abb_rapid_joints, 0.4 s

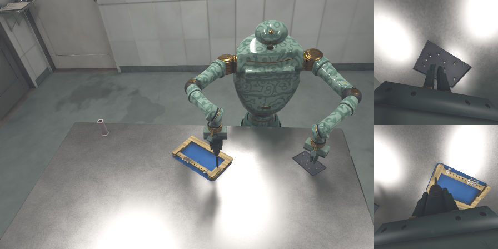R joints 107 40 -87 69 -130 119 -9, 621 -303 204, 1 0 -100, -3 -100 0, 35. L joints 88 33 -86 81 -133 102 157, 580 192 48, 0 1 -100, -63 -78 -1, 8. Torso joints 237. Base. Camera 1646 -253 1282, -74 -13 -66, -8 99 -11
T_ROB_R: MoveAbsJ [107.2,40.0,-86.8,69.5,-129.6,119.3,-8.6], vmax, fine, tool0;
T_ROB_R: g_MoveTo 35.4;
T_ROB_L: MoveAbsJ [88.5,32.8,-86.0,81.2,-132.8,101.9,157.5], vmax, fine, tool0;
T_ROB_L: g_MoveTo 7.9;
Set_torso [236.8];
Set_base [0.0,0.0,0.0];

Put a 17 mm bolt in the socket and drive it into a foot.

T_ROB_R: MoveAbsJ [107.2,40.0,-86.9,69.1,-129.5,119.3,-9.0], vmax, fine, tool0;
T_ROB_R: g_MoveTo 25.5;
T_ROB_L: g_MoveTo 8.9;
Set_base [0.0,0.1,0.0];
